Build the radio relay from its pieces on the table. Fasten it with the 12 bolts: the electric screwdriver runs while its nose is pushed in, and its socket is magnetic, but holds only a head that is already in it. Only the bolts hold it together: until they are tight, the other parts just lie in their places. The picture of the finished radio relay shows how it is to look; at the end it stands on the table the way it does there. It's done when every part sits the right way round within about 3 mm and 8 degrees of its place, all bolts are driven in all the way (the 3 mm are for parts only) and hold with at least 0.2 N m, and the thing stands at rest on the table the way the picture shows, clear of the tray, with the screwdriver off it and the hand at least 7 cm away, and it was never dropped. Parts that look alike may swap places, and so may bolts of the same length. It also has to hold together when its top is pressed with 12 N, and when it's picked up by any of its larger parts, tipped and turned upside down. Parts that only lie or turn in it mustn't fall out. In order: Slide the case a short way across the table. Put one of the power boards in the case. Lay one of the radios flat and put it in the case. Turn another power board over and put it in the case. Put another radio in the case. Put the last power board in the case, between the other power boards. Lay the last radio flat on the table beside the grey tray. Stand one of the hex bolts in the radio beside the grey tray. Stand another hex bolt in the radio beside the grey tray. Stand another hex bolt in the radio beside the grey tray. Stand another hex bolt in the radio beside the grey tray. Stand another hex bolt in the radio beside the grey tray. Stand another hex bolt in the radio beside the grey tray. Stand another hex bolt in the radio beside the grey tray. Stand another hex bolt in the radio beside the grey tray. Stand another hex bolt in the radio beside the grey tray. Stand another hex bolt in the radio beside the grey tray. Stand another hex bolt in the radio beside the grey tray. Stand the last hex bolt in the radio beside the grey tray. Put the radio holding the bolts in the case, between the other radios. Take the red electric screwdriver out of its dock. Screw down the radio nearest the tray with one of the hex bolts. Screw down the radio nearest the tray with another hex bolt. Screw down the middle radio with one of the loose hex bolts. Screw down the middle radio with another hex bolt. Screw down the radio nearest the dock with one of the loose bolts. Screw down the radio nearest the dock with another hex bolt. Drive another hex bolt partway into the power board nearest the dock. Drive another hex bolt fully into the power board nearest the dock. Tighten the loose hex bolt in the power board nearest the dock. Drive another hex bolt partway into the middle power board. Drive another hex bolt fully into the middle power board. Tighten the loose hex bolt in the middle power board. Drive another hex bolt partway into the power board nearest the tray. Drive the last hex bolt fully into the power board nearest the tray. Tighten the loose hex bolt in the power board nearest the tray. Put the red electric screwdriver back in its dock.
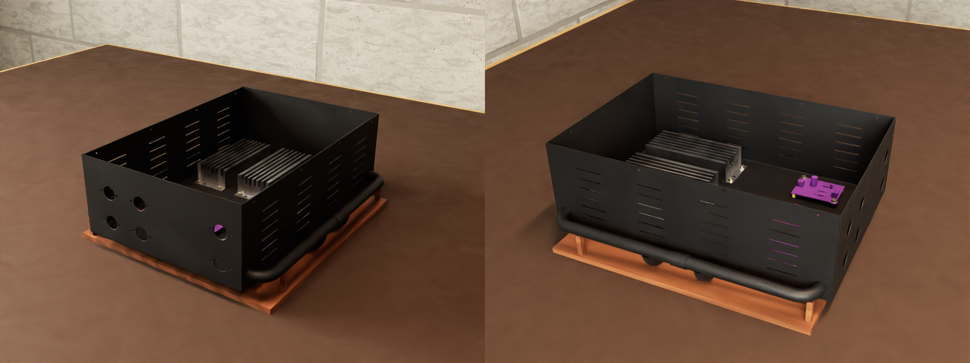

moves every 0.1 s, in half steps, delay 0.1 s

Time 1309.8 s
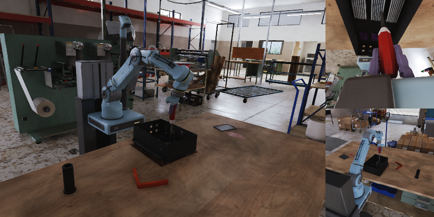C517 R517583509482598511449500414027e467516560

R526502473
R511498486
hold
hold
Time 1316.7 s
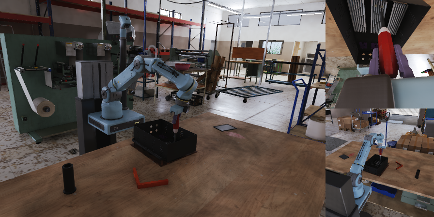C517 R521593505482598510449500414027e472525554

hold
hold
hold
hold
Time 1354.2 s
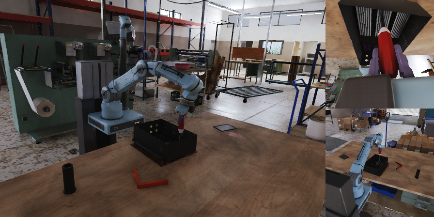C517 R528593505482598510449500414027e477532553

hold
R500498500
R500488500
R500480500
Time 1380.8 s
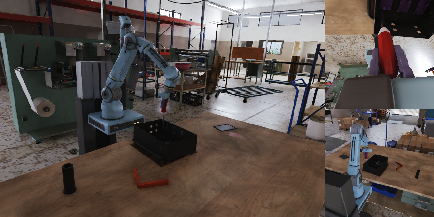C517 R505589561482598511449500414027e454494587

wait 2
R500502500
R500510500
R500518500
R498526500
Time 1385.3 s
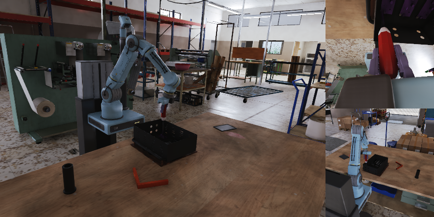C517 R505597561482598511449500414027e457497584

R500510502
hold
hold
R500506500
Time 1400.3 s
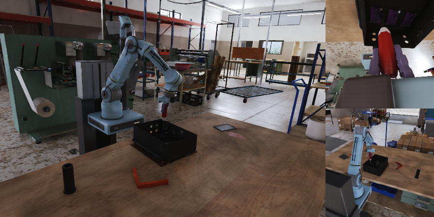C517 R506590547482598511449500414027e457499579

R500404498
R500412500
R502428500
R502452500
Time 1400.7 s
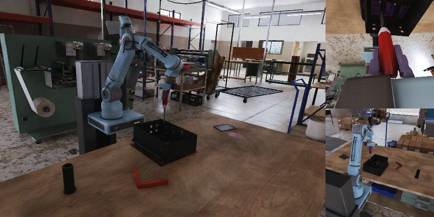C517 R506571546482598511449500414027e451494583

R502470500
R500486500
hold
hold
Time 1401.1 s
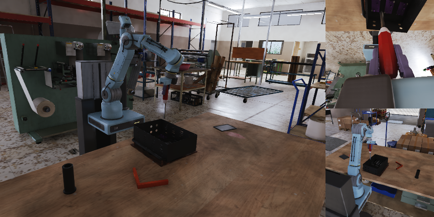C517 R507565546482598511449500414027e450493584

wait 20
B500498500
B500490500
B500478500
B501465500
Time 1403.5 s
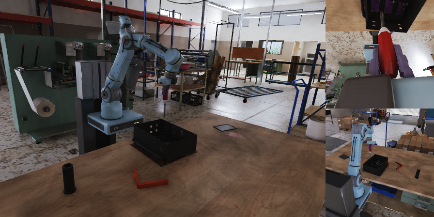C517 R506566546482598511449500414027e449493583

B501454499
B501447499
B501442499
B501440499
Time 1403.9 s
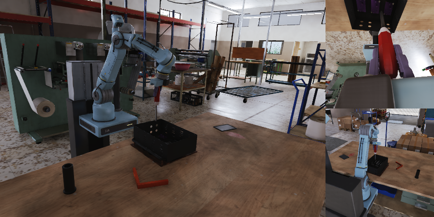C517 R492565532482598511449500414027e436493570

B502441499
B502445500
B501452500
B500461500
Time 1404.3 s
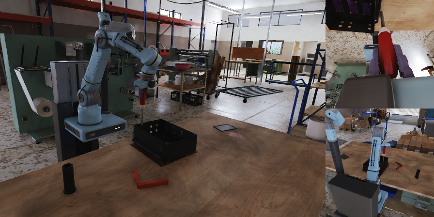C517 R474566513482598511449500414027e418493551

B500473499
B501486500
hold
hold
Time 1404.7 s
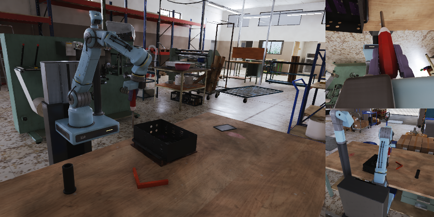C517 R465565504482598511449500414027e409493542

hold
hold
hold
hold
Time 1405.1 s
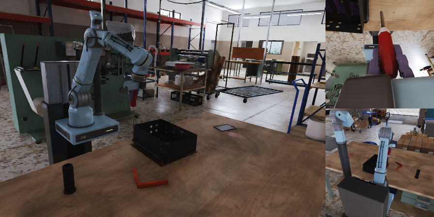C517 R466565504482598511449500414027e409493542

hold
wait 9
R495498493
R487498481
R473500462
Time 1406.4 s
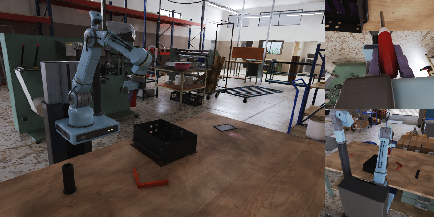C517 R465565503482598511449500414027e409493542

R460502443
R451502429
R445502420
R440502414
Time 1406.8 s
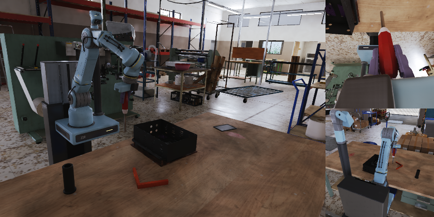C517 R456566490482598511449500414027e407494538

R440500414
R444500415
R444502413
R442504411
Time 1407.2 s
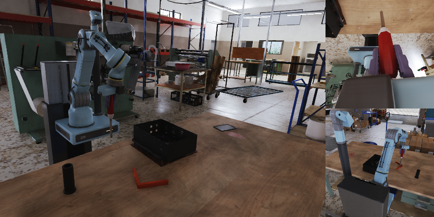C517 R443566471482598511449500414027e404496530

R442504415
R440504414
R442502415
R443502417
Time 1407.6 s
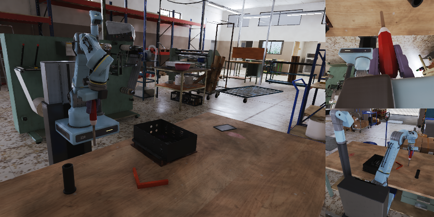C517 R430568452482598511449501414027e402501519

R439500418
R442502423
R453502431
R467502449
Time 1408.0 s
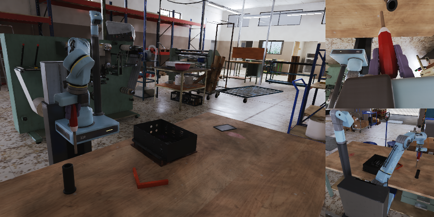C517 R418568435482598511449501414027e399509507

R478500467
R489498485
R497498495
hold
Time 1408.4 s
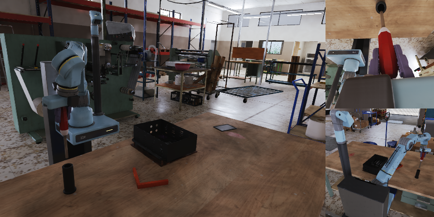C517 R414568428482598511449500414027e398514501

hold
R500500500
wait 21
R500504500
R500514500
R500532500
R500548500
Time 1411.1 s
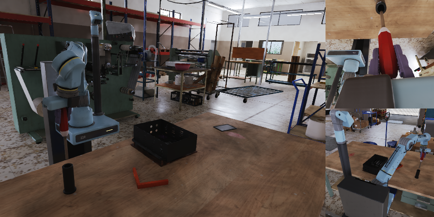C517 R414570428482598511449500414027e398514500

R500558500
R500560500
R500562500
R500562500
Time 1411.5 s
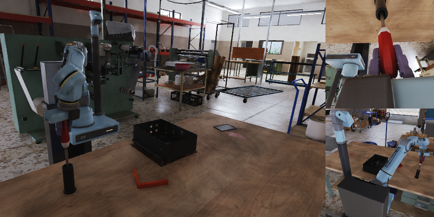C517 R414582428482598511449501414027e398516499

R500560500
R500556500
R500544500
R500530500
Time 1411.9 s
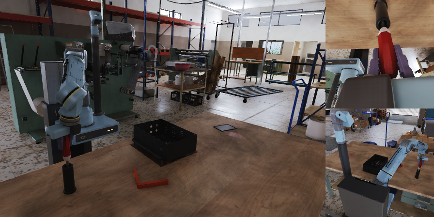C517 R414596428482598511449500414027e399519496

R502522500
R500516500
R500512500
R500508500
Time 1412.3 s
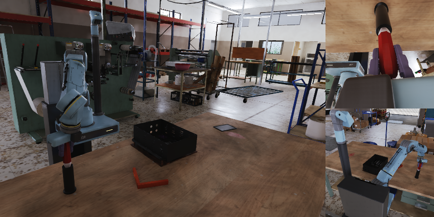C517 R414602428482598511449500414027e400521495

R500504500
R500502500
hold
hold
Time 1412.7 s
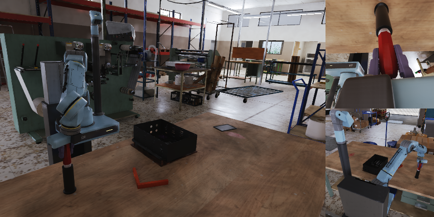C517 R414603428482598511449500414027e400522494

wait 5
R500500500498498500515
R500500500498498500513
R500500500500500500500
hold
R502496500
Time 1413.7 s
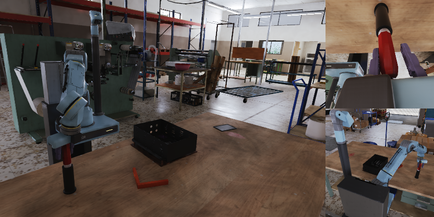C517 R414603428482598511449500414040e400521495

R503486505
R503468505
R502442502
R500424500
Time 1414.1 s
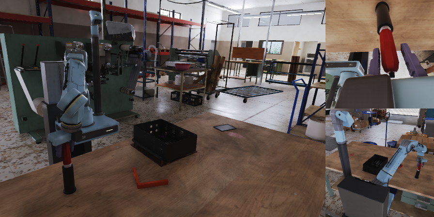C517 R414600429482598511449500414040e400520496

R498418500
R498430500
R500452500
R500474502
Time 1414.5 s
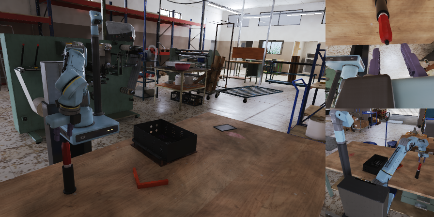C517 R414583429482598510449500414040e398515499

R500490500
hold
hold
hold
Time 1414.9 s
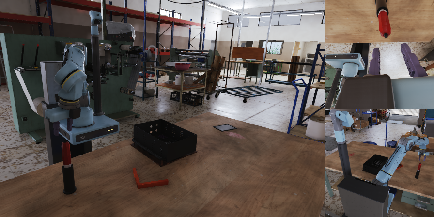C517 R414580429482598511449500414040e398515500

hold
hold
hold
hold
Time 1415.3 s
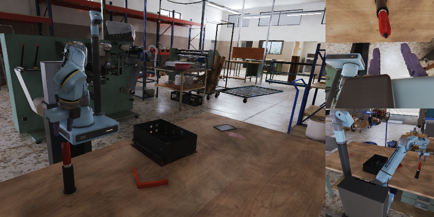C517 R414580429482598511449500414040e398515500

hold
hold
hold
hold
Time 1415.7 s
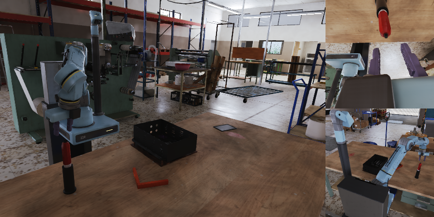C517 R414580429482598511449500414040e398515500

done
